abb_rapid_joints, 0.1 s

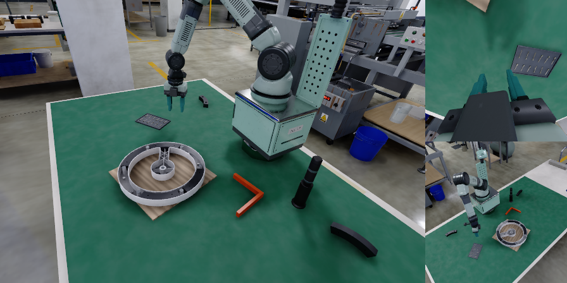R joints 61 43 18 121 -35 20 -68, 277 -322 106, 1 0 -100, 80 -60 0, 46. Camera 659 572 616, -45 -68 -58, -85 52 6
MoveAbsJ [61.1,43.2,17.5,121.3,-35.5,20.4,-67.5], vmax, fine, tool0;
g_MoveTo 46.0;

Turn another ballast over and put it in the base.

MoveAbsJ [69.6,43.2,18.6,122.1,-38.0,20.5,-75.6], vmax, fine, tool0;
